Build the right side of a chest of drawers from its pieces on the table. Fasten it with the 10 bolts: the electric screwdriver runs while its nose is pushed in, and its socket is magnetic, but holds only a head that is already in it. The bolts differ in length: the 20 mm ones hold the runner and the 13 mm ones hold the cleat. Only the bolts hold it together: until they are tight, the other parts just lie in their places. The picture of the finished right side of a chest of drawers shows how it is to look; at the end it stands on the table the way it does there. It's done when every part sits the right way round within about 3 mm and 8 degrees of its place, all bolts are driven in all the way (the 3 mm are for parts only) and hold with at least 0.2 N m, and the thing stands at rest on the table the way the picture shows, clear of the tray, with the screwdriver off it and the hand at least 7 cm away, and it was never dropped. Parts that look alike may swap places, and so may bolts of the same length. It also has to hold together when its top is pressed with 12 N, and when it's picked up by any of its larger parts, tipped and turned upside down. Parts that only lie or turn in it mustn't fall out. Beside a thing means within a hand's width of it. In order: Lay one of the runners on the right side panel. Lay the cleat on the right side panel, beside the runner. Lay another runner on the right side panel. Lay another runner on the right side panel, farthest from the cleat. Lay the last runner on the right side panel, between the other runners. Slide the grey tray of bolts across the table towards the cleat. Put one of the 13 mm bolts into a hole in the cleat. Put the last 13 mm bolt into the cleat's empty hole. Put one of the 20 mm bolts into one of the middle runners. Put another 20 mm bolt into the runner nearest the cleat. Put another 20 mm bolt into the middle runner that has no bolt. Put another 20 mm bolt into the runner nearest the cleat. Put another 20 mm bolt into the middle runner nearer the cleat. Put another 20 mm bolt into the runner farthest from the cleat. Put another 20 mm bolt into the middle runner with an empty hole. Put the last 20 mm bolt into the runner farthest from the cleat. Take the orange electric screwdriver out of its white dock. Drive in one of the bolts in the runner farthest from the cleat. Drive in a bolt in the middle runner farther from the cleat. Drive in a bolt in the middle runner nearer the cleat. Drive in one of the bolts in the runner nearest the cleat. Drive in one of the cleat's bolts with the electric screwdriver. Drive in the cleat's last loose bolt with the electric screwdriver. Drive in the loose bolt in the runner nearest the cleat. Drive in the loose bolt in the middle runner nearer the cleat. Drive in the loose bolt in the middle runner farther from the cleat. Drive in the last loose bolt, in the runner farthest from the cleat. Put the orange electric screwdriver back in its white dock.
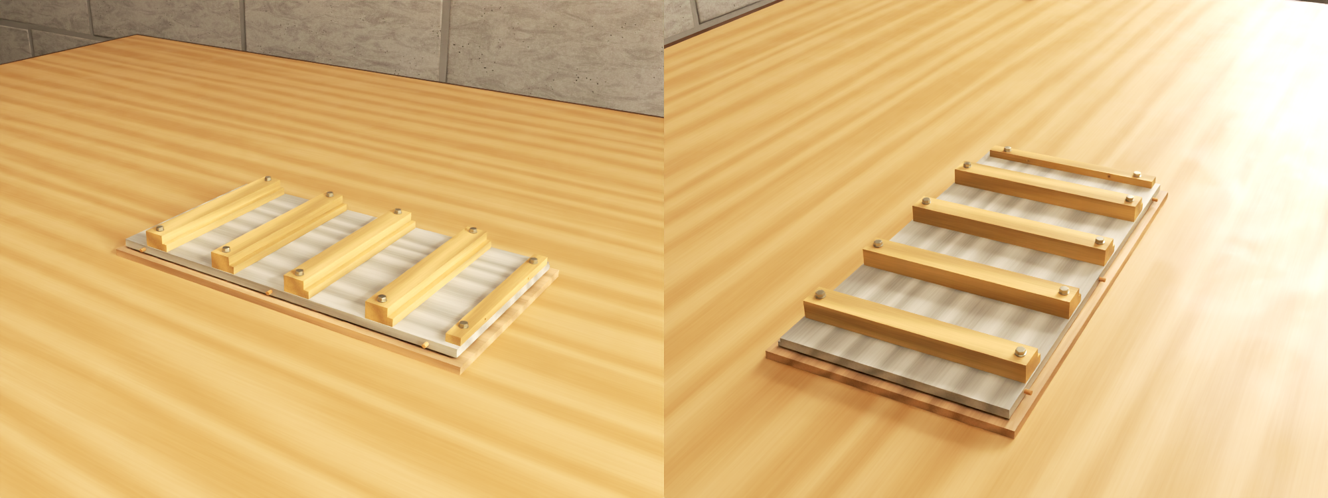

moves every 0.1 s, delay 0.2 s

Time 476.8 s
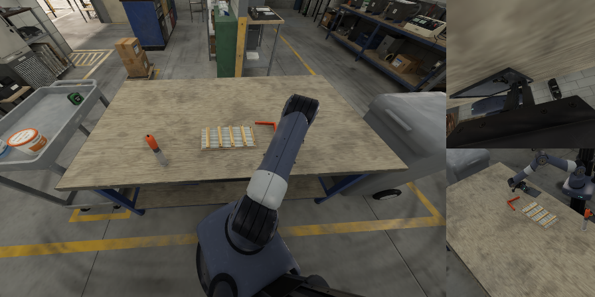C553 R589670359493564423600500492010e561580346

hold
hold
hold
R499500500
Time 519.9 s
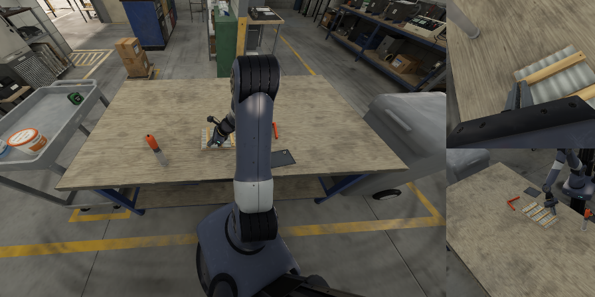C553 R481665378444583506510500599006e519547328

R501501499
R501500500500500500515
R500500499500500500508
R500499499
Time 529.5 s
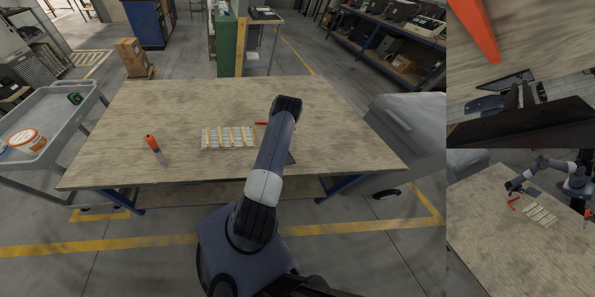C553 R585664375505566425600500506011e552584352

R510496486503528500500
R508495487502528500500
R507496487501528500500
R508497487501528501500
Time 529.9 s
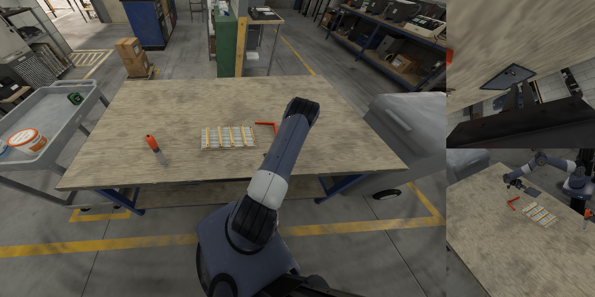C553 R589663369476569432594499467011e563583346

R509498487500528501500
R510497487499528501500
R511497487499528502500
R513499486499528503500
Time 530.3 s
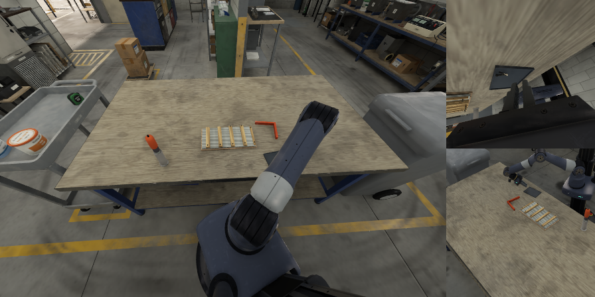C553 R593662364450569448572500431011e573582338

R514501484498526503500
R513503484498522503500
R508507488499516502500
R501512493499508501500
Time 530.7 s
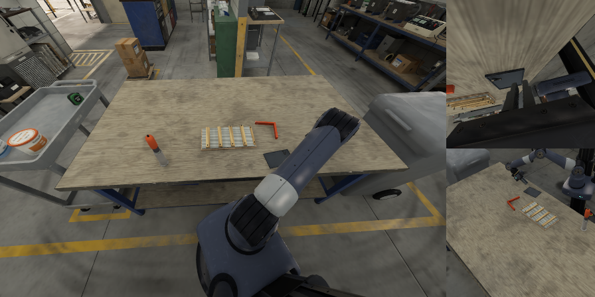C553 R599662358430565470540500408011e582581329

R497511497
R498505499
R499501500
hold
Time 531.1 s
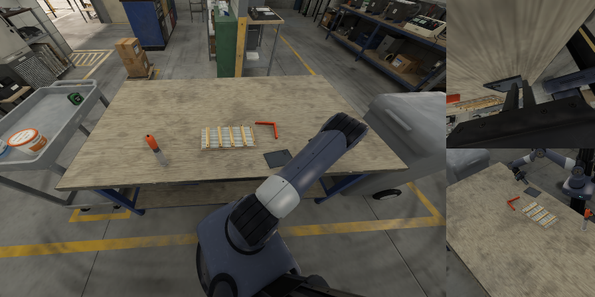C553 R600666355426564477529499404011e586583325

hold
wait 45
R498499500501501500500
R496498500504504501500
R493497501507507503500
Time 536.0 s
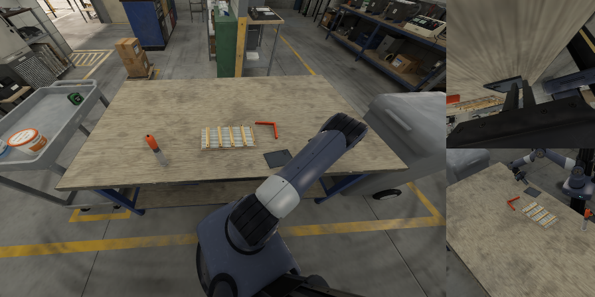C553 R600666355427564477529500404011e586583325

R490495502511512504500
R488493503513517505500
R490493503513521505500
R491494505512523505500
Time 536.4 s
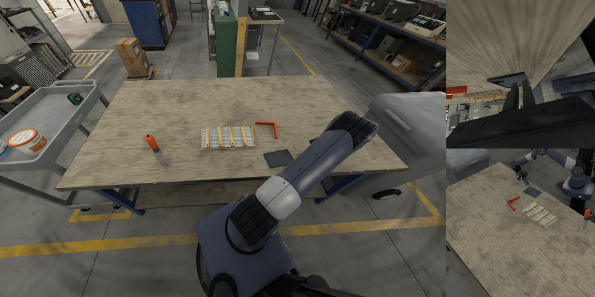C553 R596665356422562496515513402011e587578321

R491494505511524505500
R492494505509525505500
R494494504507526505500
R495495504505526505500
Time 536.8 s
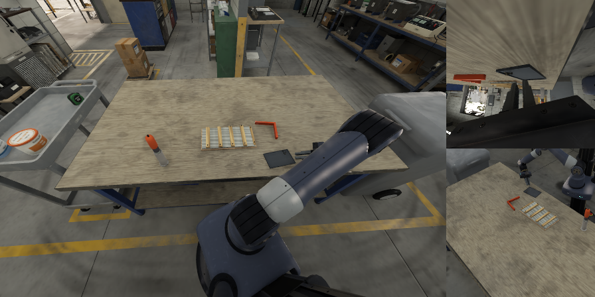C553 R593662358423554533480530407011e587570312

R495496503503526505500
R495497503501526505500
R495497503499526504500
R495497502498527505500
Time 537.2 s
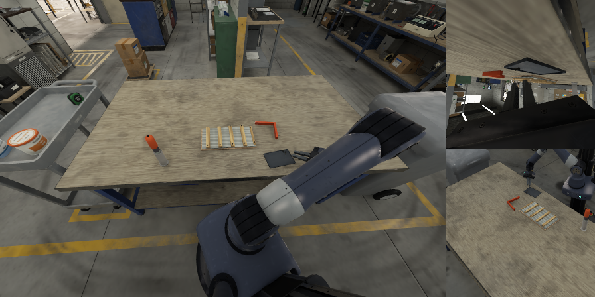C553 R591660360438545564444532424011e586563304

R496497502497526505500
R497499501495525505500
R496499500493525506500
R496499499493525507500
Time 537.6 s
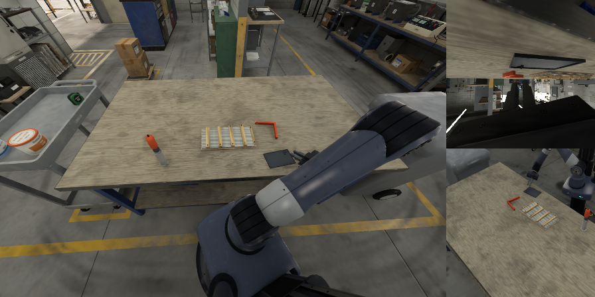C553 R589660361464544582417525451011e582556300

R496499499492524506500
R495500498491523506500
R494501497491522507500
R494502497491520507500
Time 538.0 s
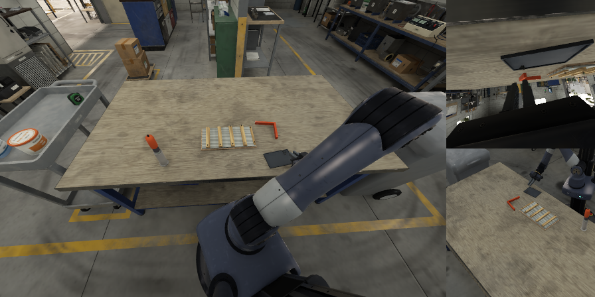C553 R588659361491552585402512483011e574549300

R494505499491517506500
R494508500493514505500
R496512502496508502500
R498512502
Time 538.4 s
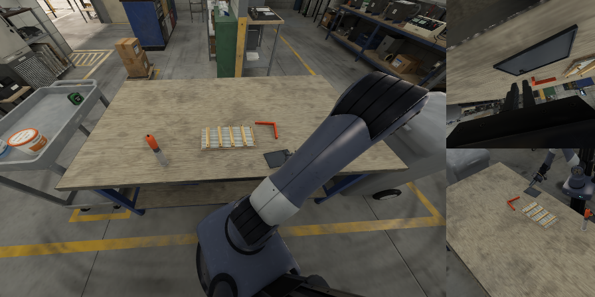C553 R585661360509563577401501510011e564543303

R500507502
hold
hold
hold
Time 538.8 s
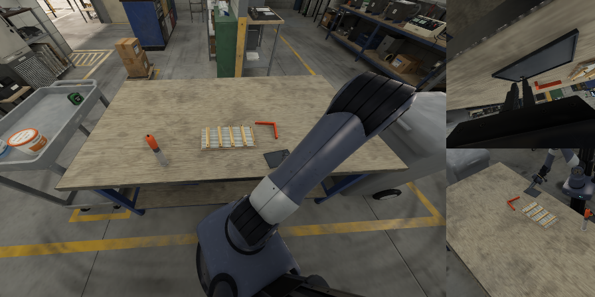C553 R585665361511564576401501515011e564545306

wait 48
R499499500501498500500
R499499503502494498500
R499498506503489495500
R498497508505483492500
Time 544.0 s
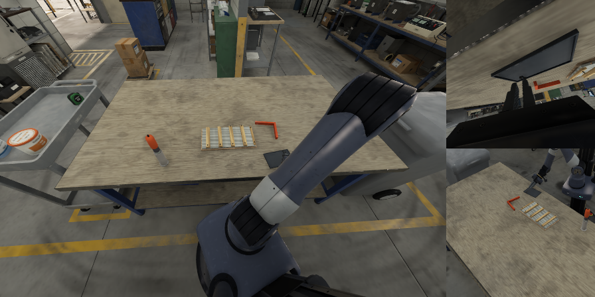C553 R585665361510564577401501512011e565545306

R497496509506478491500
R496497509507475490500
R496496509507474490500
R495497508507474490500
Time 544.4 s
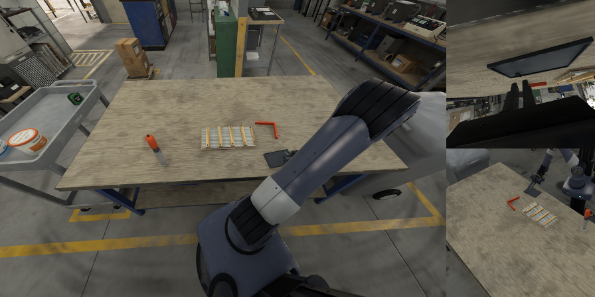C553 R584664365495558582402513486011e569548306

R496497506507475491500
R495498506507474491500
R495498506507473491500
R495497505507473491500
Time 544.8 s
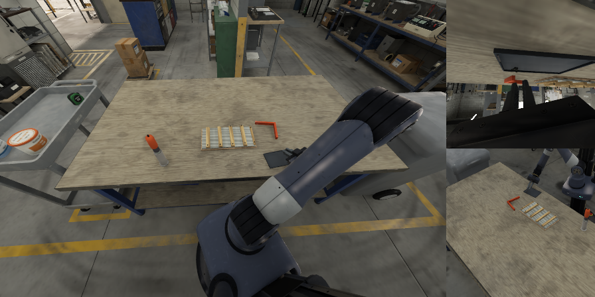C553 R582663368471551581417530452011e575552306

R495498504506474491500
R494498504506474491500
R494499503505474492500
R495499502505474492500
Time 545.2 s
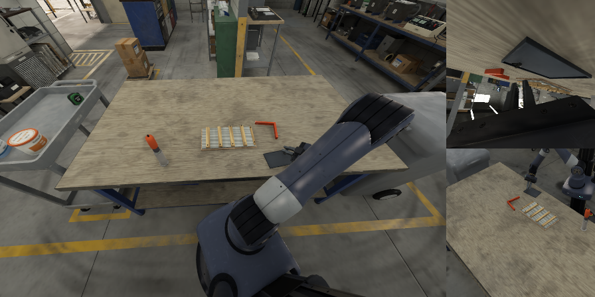C553 R580662370448550569448545428011e578557309

R496499502504473492500
R497499503504473492500
R497499502503473493500
R497500501502473493500
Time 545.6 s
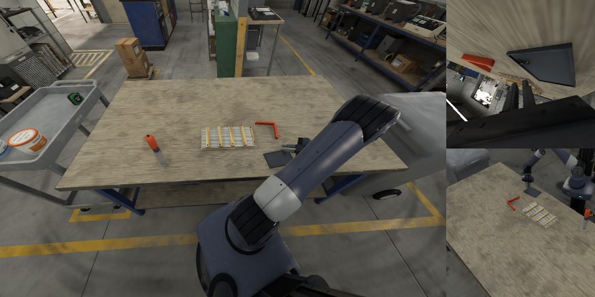C553 R578661371430554548485555418011e579561314

R498500501502472492500
R499500502501472492500
R499500502500473493500
R499500501499474493500
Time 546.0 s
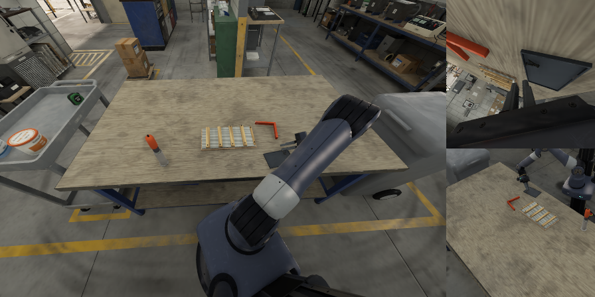C553 R577662372423561518526557422011e578565321

R499500501498473492500
R501500501498473491500
R502500502497473491500
R502500503495473491500
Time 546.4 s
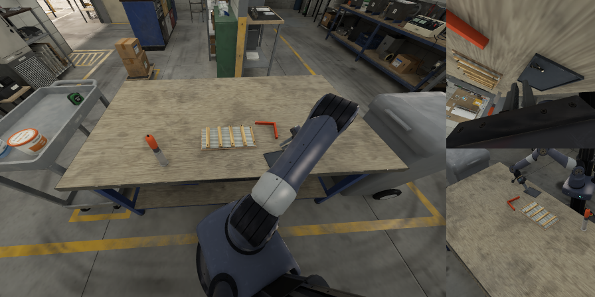C553 R577662372429569487561550439011e574570329

R502500503494474491500
R503500503493474490500
R504499504492475489500
R503499505491476488500
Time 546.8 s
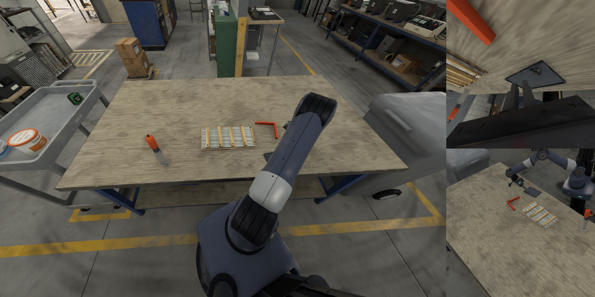C553 R579662374451575456587537466011e567574338

R504498506491477487500
R505498506490479486500
R505499507489480485500
R504501507490484486500
